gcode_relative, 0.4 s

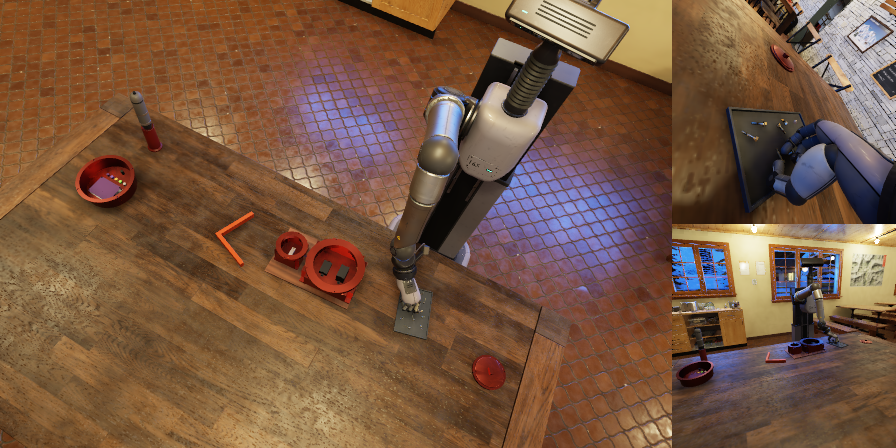R 475 -11 0, 2 3 -100, 68 73 3, 4, tips 15 27 90, 15 51 91, 5 36 62, -9 34 55. Base. Camera 1026 -94 1168, -50 -16 -85, -46 88 10

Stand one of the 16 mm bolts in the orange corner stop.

G91 G1 X-0.3 Y-0.3 Z-0.9 A0.0 B0.0 C0.0 S0.0
M100 (thumb) 0.0 4.2 -1.2
M100 (index) 0.1 -3.1 -1.1
M100 (middle) 0.0 0.0 -2.1
M100 (ring) 0.0 0.0 -1.1
